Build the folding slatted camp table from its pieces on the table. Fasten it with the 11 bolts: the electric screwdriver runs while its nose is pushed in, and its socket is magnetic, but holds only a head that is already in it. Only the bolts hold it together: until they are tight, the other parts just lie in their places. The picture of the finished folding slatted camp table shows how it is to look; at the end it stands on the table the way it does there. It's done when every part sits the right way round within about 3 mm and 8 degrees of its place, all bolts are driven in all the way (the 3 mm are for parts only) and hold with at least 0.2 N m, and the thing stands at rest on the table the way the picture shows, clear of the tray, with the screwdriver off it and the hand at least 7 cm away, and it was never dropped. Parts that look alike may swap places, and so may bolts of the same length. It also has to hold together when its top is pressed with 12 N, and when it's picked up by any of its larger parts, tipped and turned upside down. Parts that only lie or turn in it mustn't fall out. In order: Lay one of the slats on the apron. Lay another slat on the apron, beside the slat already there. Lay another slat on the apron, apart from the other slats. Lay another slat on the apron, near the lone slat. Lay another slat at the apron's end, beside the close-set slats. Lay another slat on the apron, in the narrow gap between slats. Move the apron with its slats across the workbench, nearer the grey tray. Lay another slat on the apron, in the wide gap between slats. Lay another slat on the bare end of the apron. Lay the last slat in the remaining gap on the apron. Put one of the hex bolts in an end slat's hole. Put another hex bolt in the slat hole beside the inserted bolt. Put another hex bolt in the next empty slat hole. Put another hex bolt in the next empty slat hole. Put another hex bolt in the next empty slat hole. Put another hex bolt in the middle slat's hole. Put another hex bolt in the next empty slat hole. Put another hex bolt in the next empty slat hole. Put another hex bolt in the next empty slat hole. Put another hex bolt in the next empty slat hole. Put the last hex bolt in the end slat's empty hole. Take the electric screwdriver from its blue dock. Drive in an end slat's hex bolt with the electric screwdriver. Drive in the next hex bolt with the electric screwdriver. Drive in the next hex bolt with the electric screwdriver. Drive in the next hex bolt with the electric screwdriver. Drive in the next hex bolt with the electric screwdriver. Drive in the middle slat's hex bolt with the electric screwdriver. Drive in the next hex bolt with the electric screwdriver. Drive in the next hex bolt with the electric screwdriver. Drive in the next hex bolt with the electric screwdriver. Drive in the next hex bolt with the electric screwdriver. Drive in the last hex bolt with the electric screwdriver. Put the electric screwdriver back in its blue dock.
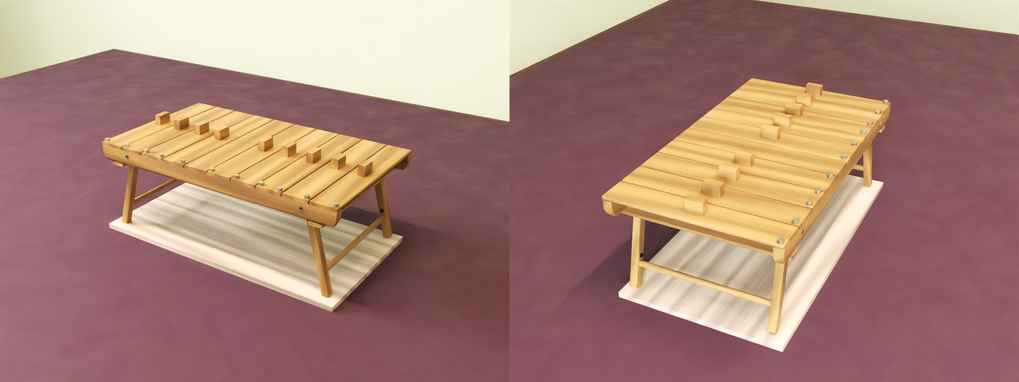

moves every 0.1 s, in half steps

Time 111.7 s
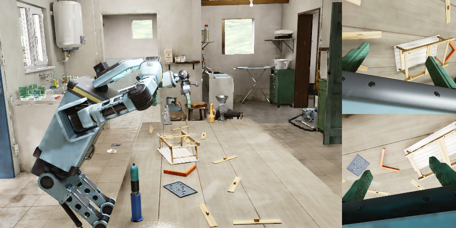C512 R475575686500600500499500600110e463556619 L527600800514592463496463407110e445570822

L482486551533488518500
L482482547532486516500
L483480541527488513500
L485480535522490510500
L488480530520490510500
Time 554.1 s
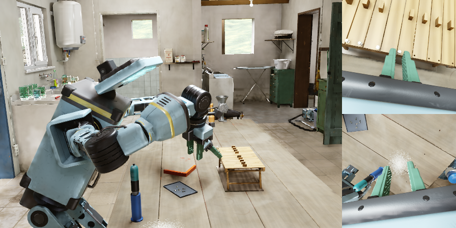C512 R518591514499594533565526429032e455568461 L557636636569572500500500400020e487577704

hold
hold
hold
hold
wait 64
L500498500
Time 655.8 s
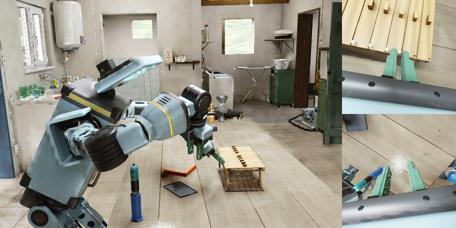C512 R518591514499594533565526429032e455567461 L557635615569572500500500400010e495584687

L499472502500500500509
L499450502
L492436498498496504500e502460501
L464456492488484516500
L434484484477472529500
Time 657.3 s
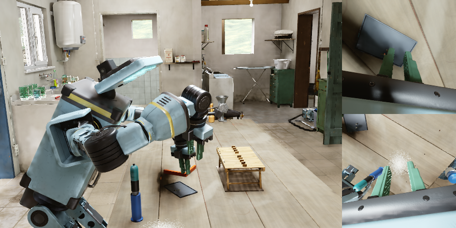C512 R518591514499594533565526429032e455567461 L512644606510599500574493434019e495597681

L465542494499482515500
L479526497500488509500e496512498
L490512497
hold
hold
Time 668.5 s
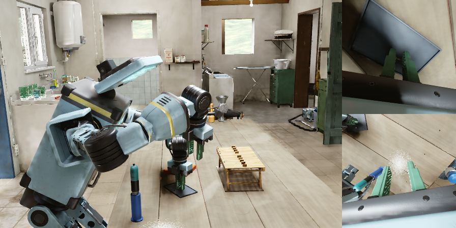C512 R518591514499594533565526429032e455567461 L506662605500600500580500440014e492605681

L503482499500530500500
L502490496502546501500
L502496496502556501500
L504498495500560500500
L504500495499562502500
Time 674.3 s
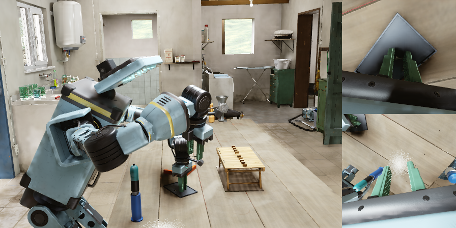C512 R518591514499594533565526429032e455567461 L509663603500600500450500413019e495598678

L500470500496492503500
L500462500491480505503
L498470499487466509500
L497484501485454513494
L497494501483450516500e488512530
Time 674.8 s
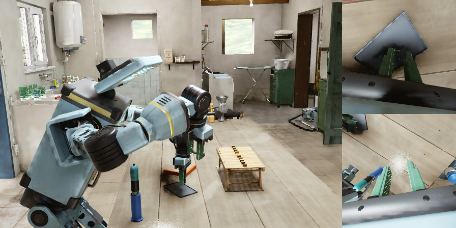C512 R518591514499594533565526429032e455567461 L508656603494599491473490404015e494598683

L498498499484450519500
L498498499485448522500
L498496499487448523500
L498496499488450525500
L497496501488452525497
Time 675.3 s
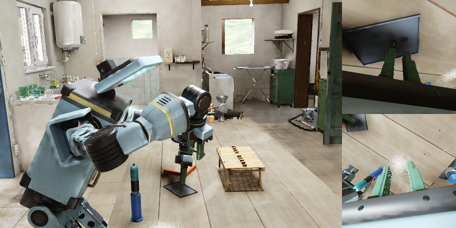C512 R518591514499594533565526429032e455567461 L507655603483594472525477406016e490603690

L497496501489452528500
L497496501490454531496
L497496501492454531500
L499494502493456532500
L497494501494458535500
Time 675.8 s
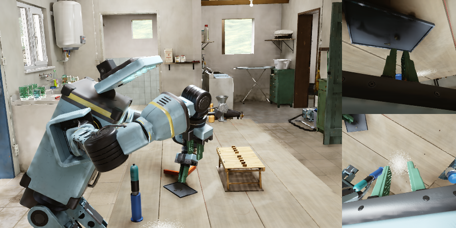C512 R518591514499594533565526429032e455567461 L507653603473585455569484429011e485608696

L497496501494460535500
L500496500495468529500
L499498502498480519503
L499500502499490511500
L500500500500498504497
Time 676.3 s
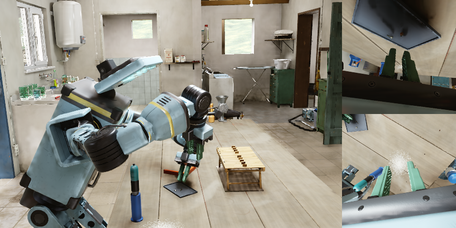C512 R518591514499594533565526429032e455567461 L506652603467577445586500450014e482611698

L500500500500500500500
hold
L500500500
hold
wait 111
L498508499
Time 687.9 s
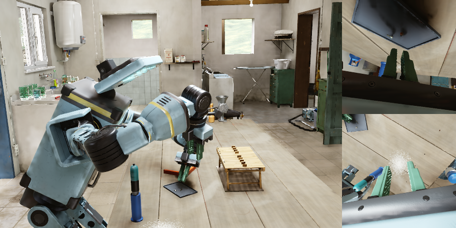C512 R518591514499594533565526429032e455567461 L506652603468577445586500450010e482611698

L498518499
L498530499500498500500
L498536499
L500530500
L500522500
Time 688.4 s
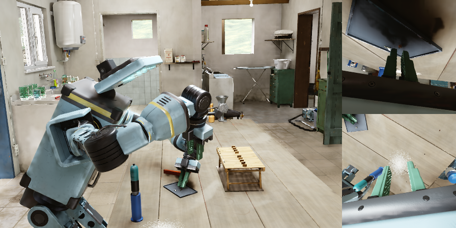C512 R518591514499594533565526429032e455567461 L506660603468577444587500450010e481614698

L500516500
L500512500
L500506500
hold
L500500500500498500490
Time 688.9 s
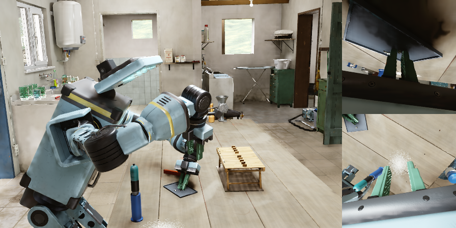C512 R518591514499594533565526429032e455567461 L506662603468577444587500450010e481615697

hold
L500500500500500500500
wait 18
L500498500
L500488500
L502474501501502498500
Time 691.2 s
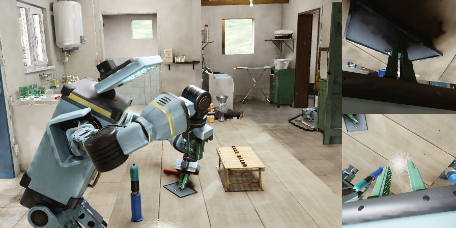C512 R518591514499594533565526429032e455567461 L506661603468577444587500451006e481615697

L509454500503504490500e513468506
L520436501505508480500
L537424502509516467500
L551420505514522453500
L558418504516526448500
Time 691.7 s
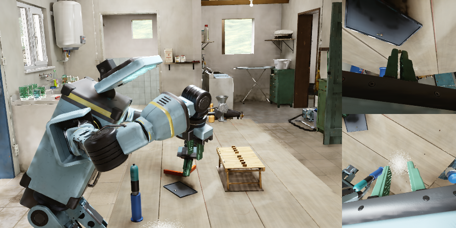C512 R518591514499594533565526429032e455567461 L514644603483586452578482441006e487602697

L559420502518526449500
L559430502522526450500
L560444505524528450500
L559460506525528452500
L560476509529528454500
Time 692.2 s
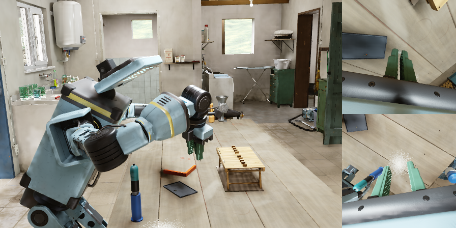C512 R518591514499594533565526429032e455567461 L530627604517594471546467418006e493586691

L561488507531528455500
L560494509534528457500
L558496508536526457500e509468476
L556496507537524460500
L549506508534522466500
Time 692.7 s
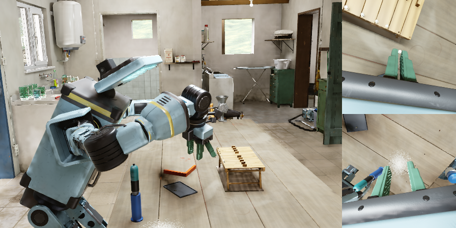C512 R518591514499594533565526429032e455567461 L547624607550586492511485402006e496578684

L539518506528518474500
L527528504519512483500
L513534504511506490500
L505532503504502495500
L502526501501500498500
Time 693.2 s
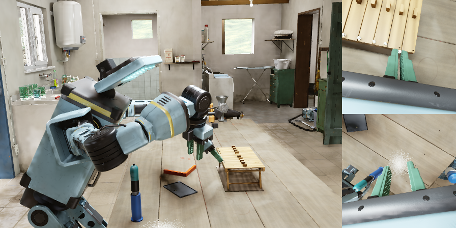C512 R518591514499594533565526429032e455567461 L554631608562578500500500400006e497580681

L500516500
hold
hold
hold
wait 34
L507502499
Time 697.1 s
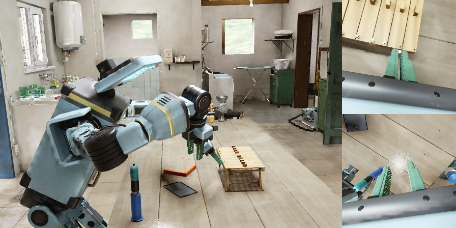C512 R518591514499594533565526429032e455567461 L554633608562578500500500400006e497581680

L514504498
L516504499
L512504499
L507504499
L503504499
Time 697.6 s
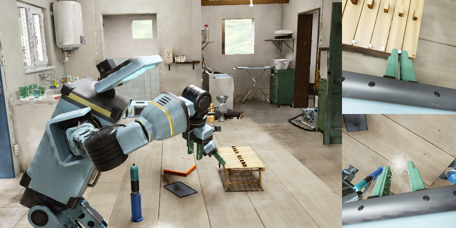C512 R518591514499594533565526429032e455567461 L557634607562578500500500400006e497582679

L502504501
L502506501
hold
L500502500
hold
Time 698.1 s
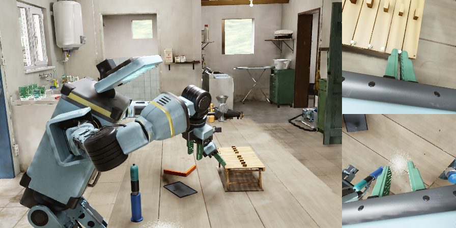C512 R518591514499594533565526429032e455567461 L557635608562578500500500400006e497582679

L501502498
hold
hold
hold
hold
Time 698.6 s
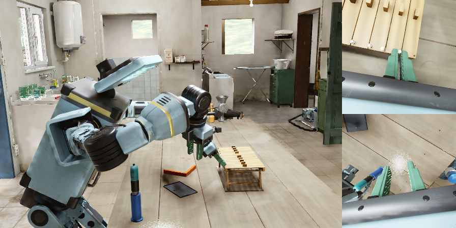C512 R518591514499594533565526429032e455567461 L557635607562578501500500400006e497582679

hold
L500500500500500500514
L500500500500500500504
hold
hold
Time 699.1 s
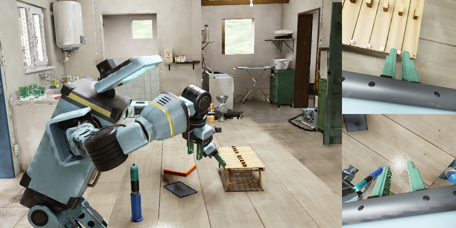C512 R518591514499594533565526429032e455567461 L557635607562578501500500400010e497582679

hold
hold
hold
hold
hold
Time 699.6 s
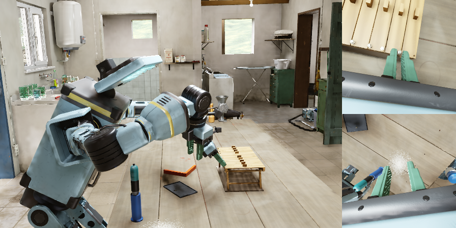C512 R518591514499594533565526429032e455567461 L557635607562578501500500400010e497582679

hold
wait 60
L500492500
L500480500
L500458500e501472503
L496440500501502503500
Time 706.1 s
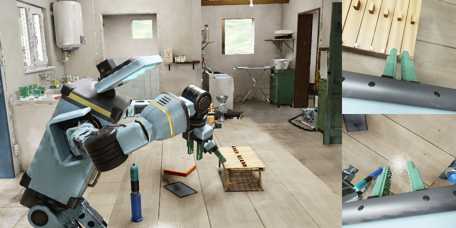C512 R518591514499594533565526429032e455567461 L557629607562578500500500400010e497579679

L472452498508506515500
L445480494519510534500
L430498493523514544500
L424504497523518549500
L419506497521518552500
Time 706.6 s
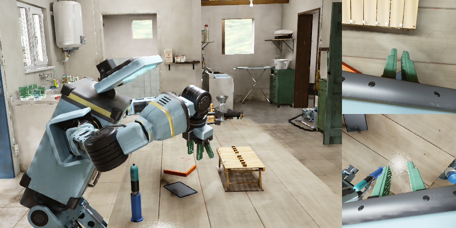C512 R518591514499594533565526429032e455567461 L541625607532594510484516403010e498572675

L416508495520518552500
L414518490517520553500
L414530490516520554500e506508461
L417548493515518552500e505508462
L422562496511516550500
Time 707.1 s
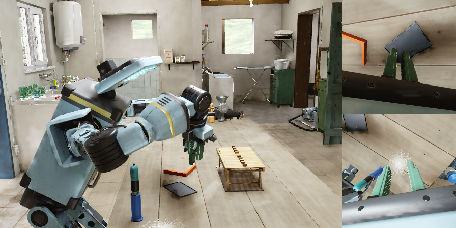C512 R518591514499594533565526429032e455567461 L517633605488596524459517411010e499574665

L428570497508516548500e502536468
L433574496507516546500
L442564496505512540500e497546470
L449552495501510534500e497536474
L462534495502506523500
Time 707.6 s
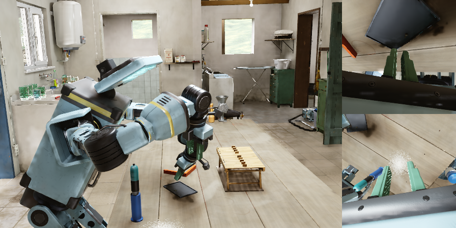C512 R518591514499594533565526429032e455567461 L501650604456584532444502417010e499585657

L477522498502504514500e498510486
L489512499
L498504499499500502500
hold
L500500500
hold
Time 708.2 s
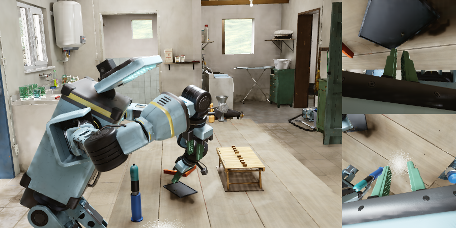C512 R518591514499594533565526429032e455567461 L499652604453582533443500418010e499587655

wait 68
L500502500
L500510500500502500500
L501522498
L501532498500504500500
L501534498500504500500
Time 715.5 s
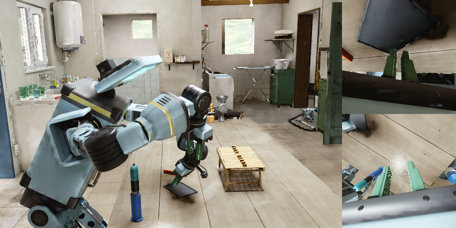C512 R518591514499594533565526429032e455567461 L499657604454582534442500419010e498589654

L501528498
L500522500
L500516500
L500512500
hold
